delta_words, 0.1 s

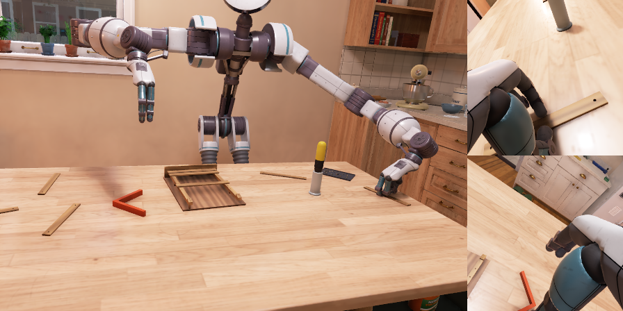R -274 235 1202, 0 100 0, 29 0 -96, 119, tips 21 -13 152, 30 130 154, 6 130 154. L 654 538 1375, -7 99 10, 84 0 55, 7, tips 24 -37 134, 27 -73 136, 9 -56 79. Base. Camera 539, 2 29 96, 100 -8 0

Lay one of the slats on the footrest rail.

R right 0t500500500i500500500m500500500 L left 4 up 24 close 7t501495498i501506498m500500500
